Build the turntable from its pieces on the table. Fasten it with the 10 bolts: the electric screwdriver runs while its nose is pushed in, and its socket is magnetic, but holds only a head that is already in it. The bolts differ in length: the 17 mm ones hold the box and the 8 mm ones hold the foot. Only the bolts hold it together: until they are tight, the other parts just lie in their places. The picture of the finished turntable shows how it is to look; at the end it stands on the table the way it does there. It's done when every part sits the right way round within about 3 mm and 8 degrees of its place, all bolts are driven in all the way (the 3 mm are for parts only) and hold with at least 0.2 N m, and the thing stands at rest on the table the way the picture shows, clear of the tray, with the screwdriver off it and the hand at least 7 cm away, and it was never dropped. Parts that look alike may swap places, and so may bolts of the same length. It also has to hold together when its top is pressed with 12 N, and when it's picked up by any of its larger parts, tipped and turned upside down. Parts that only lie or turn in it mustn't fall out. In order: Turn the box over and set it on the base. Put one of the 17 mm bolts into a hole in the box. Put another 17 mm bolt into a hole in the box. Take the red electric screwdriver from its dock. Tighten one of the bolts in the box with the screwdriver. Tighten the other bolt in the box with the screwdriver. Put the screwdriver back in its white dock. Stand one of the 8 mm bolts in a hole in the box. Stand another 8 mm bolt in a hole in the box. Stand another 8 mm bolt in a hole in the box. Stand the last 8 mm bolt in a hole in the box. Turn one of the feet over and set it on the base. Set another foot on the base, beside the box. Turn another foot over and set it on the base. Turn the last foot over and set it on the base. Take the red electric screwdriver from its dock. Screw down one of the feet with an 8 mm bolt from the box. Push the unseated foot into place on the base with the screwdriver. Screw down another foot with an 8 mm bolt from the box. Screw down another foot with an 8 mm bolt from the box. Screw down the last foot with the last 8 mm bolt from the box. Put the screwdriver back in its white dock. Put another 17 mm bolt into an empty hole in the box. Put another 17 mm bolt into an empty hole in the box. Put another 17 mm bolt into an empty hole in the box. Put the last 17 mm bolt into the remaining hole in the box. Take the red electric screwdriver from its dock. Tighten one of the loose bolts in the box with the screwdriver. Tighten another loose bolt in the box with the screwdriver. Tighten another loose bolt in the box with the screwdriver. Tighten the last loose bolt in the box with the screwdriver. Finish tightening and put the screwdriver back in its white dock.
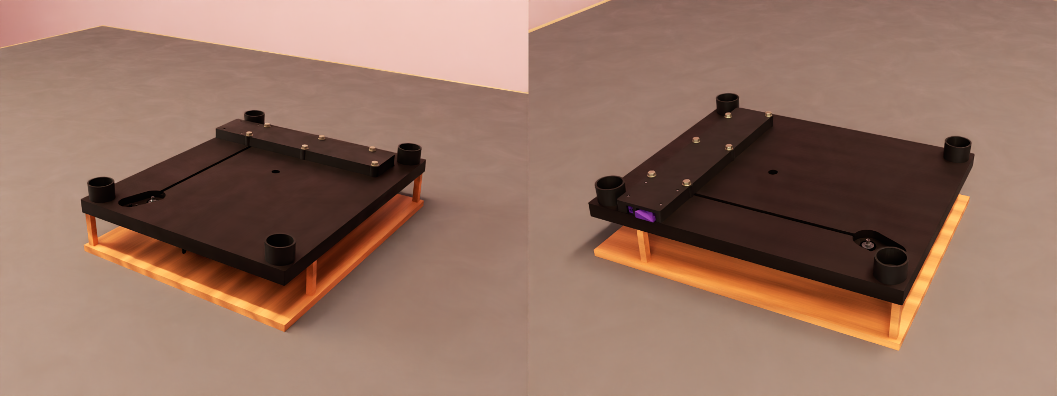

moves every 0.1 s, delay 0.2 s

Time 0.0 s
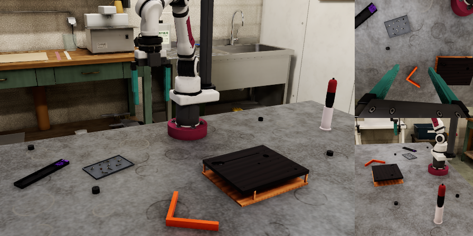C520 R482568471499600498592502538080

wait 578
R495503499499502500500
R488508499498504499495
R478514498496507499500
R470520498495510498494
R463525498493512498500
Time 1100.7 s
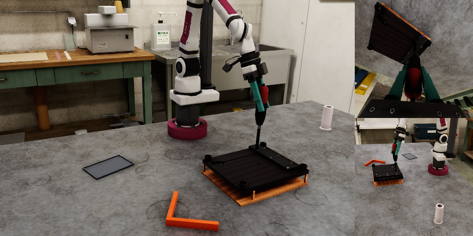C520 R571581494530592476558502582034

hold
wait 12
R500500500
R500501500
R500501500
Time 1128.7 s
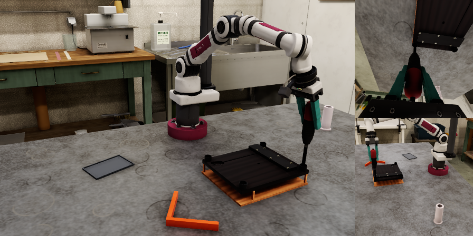C520 R600585471535592517453502588034

hold
hold
hold
hold
hold
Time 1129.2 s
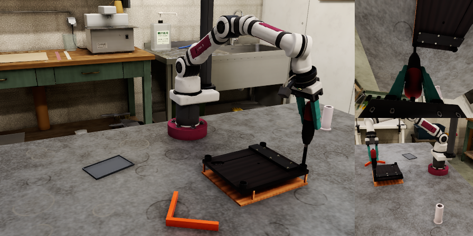C520 R600585471535592517453502588034

R500504500
hold
hold
hold
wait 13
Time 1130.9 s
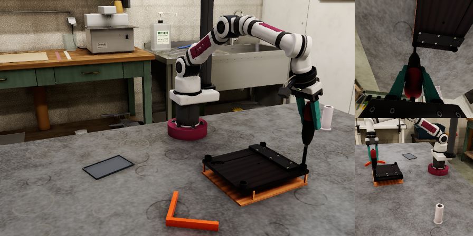C520 R600586470535592517453502588034

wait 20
R501503500500499500500
R500502500500498500500
R500500501500497500500
R500499501500496500500
R501498500500497500500
R500498500500498500500
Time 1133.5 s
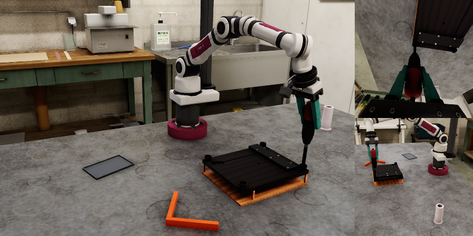C520 R600585471535592518451502587034

R500497500
R500496500
R500496500
R500497500
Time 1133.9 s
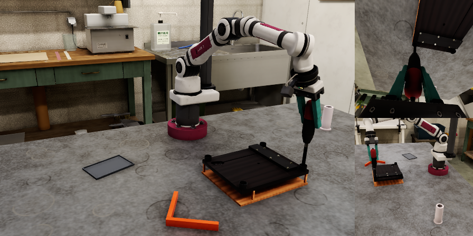C520 R600585471534592519448502585034

hold
hold
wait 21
R500497500
R500496500
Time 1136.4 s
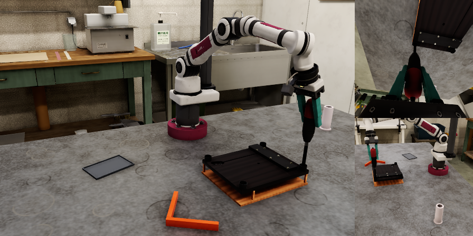C520 R600584471534592519448502585034

R500494500
R499492500
R499491500
R500493500
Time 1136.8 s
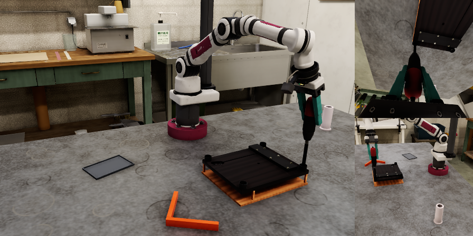C520 R600582471534592519448502585034

R501495500
hold
hold
hold
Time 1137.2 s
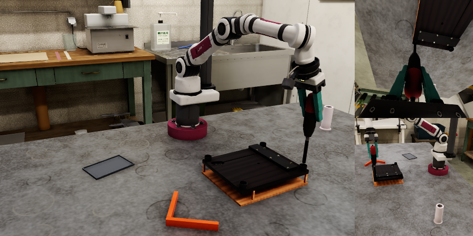C520 R600579471534592519448502585034

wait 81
R500498500
R501495501
R506492504
R514489509500502500500
R524489515500503500500
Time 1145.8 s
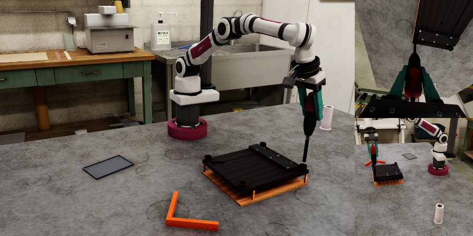C520 R600578471534592519448502585034

R533492522500504500500
R538495528500505499500
R539496531500506499500
R537496532500506500500
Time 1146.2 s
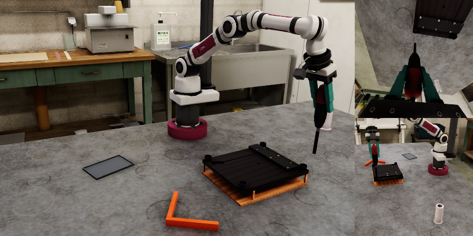C520 R612575479534592517452502588034

R535495534500505500500
R534495535501505499500
R534496536501505499500
R532496537500505499500
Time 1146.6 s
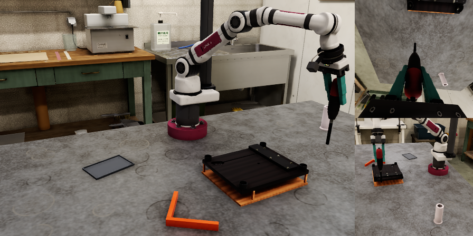C520 R628573493536592513460502592034

R531496539500505499500
R529496540500505500500
R528496541500505500500
R526495542501505499500
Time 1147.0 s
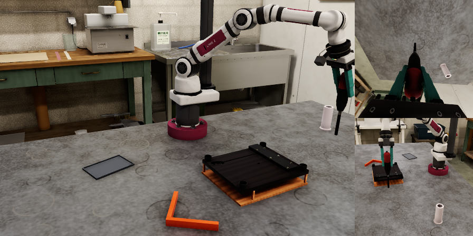C520 R641572508537592511466502594034

R524495543501505499500
R522495544500505500500
R520495544500505500500
R519496545501505499500
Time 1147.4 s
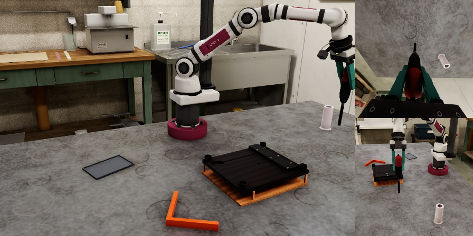C520 R652571526538592508474502597034

R518497546501505499500
R516496547500505500500
R514496546500504500500
R512497547501504500500
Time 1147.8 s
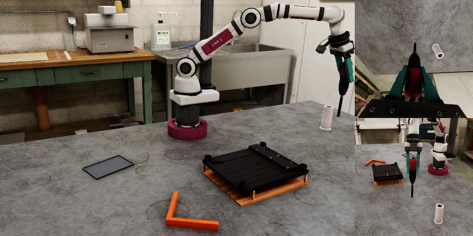C520 R662569549538592505483502599034

R510496548501505499500
R509497547500505499500
R507500543500504500500
R505505534501503500500
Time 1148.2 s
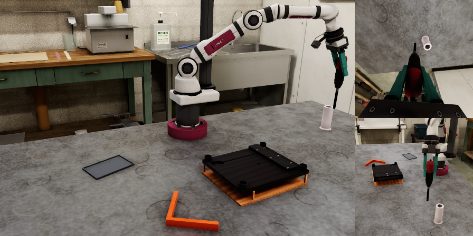C520 R667568570539592502490502600034

R503513522
R501521512500501500500
R500528504
R499531500
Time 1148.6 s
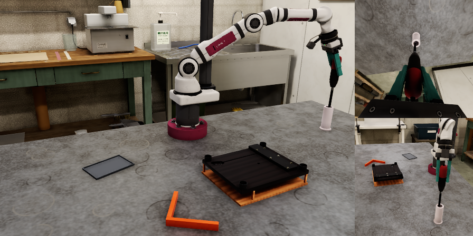C520 R669573583539592501494502600034

R499531499
R499528499
R500520499
R499511500
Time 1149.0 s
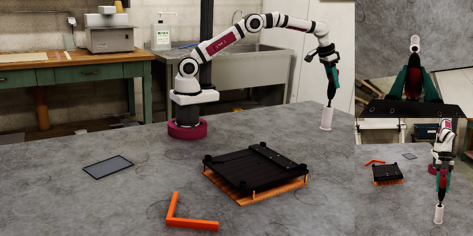C520 R669586583539592500495502600034

R499504500
hold
hold
hold
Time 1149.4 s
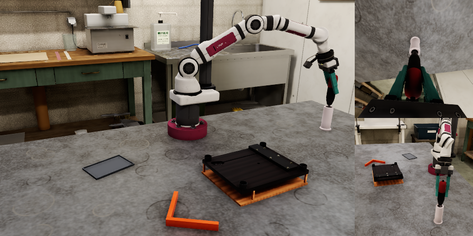C520 R669591583539592500495502600034

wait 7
R500500500
hold
R500502500
R500503500
R500504500
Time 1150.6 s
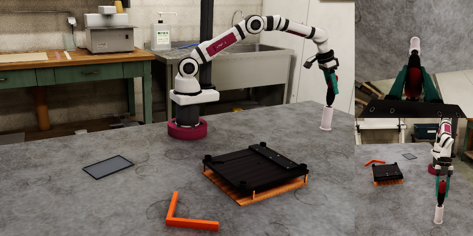C520 R669591583539592500495502600034

R499504500
R499504500
R500503500
R500503500
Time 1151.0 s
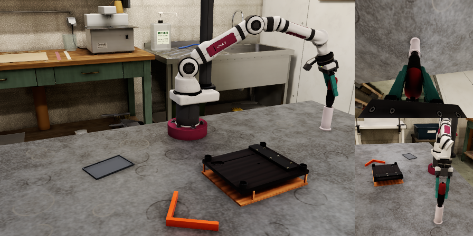C520 R669594583539592500495502600034

R500503500
R500503500
hold
hold
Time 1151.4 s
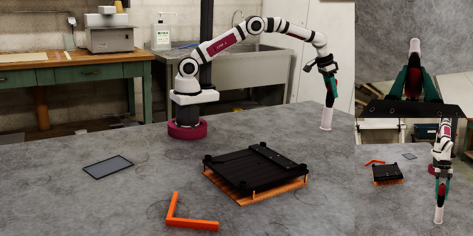C520 R669596583539592500495502600034

R500500500
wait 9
R500500500500500500518
hold
hold
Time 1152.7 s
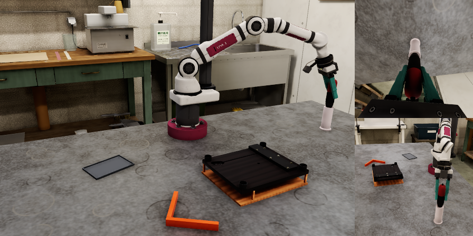C520 R669596583538592500495502600034

hold
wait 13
R500497500
R500493500
R500486500
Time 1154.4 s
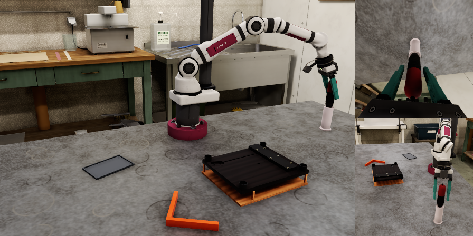C520 R669596583538592500495502600052

R500478500
R500474500
R500472500
R500471500
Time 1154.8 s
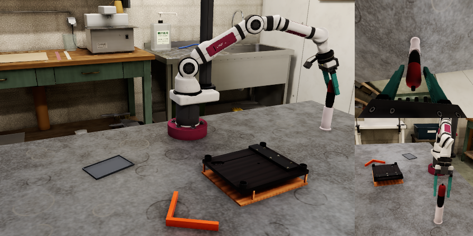C520 R669590583539592500495502600052

R500471501500500500505
R500472500
R499472498500500500506
R493476492
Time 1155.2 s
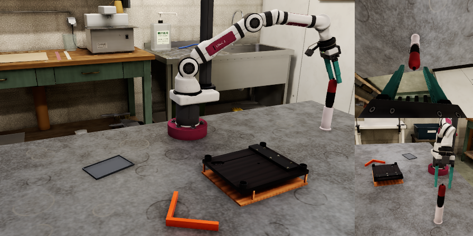C520 R669577583539592500495502600052

R487482484
R479489475
R471495469
R467498468
